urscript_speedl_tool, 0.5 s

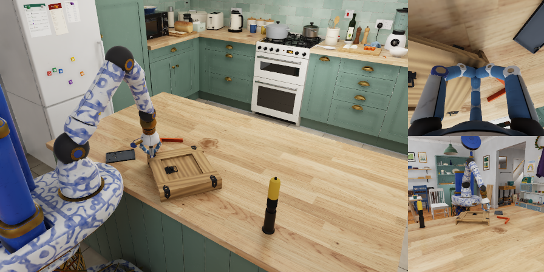R -258 805 1247, -4 98 20, -22 -21 95, 0, tips 0 -8 133, 6 4 132, -7 3 131. Base. Camera 868, 0 49 87, 100 0 0

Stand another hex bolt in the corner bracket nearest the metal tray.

speedl(in_tool([0.001, 0.002, 0.000, 0.00, 0.00, 0.00]), a=5)
rq_move(255)
set_thumb([0.000, 0.000, 0.000])
set_index([0.000, 0.000, 0.000])
set_middle([0.000, 0.000, 0.000])
set_base([0.000, 0.000, 0.000])
